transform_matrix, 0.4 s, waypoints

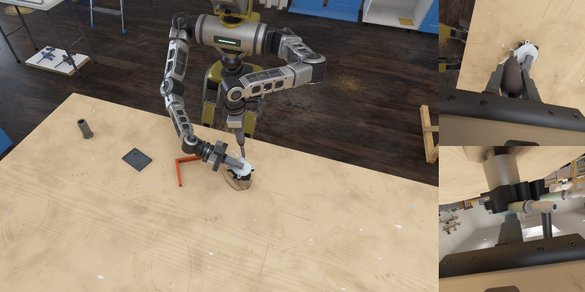R 528 191 113, 0 97 -25, -100 0 0, 0. L 483 170 239, -8 14 -99, 98 17 -6, 32. Base. Camera 1172 332 1002, -61 -21 -76, -32 95 -1
right matrix: -0.001 -1.000 0.000 0.528 -0.245 0.000 0.969 0.191 -0.969 0.001 -0.245 0.113; gripper: 0.000
left matrix: -0.156 0.984 -0.081 0.483 0.976 0.166 0.142 0.170 0.153 -0.057 -0.987 0.239; gripper: 0.032
base: 0.000 0.000 0.000

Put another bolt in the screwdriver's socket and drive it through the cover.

right matrix: -0.004 -1.000 0.000 0.529 -0.259 0.001 0.966 0.190 -0.966 0.004 -0.259 0.107
left matrix: -0.163 0.987 -0.016 0.474 0.986 0.163 0.033 0.187 0.035 -0.010 -0.999 0.237; gripper: 0.022
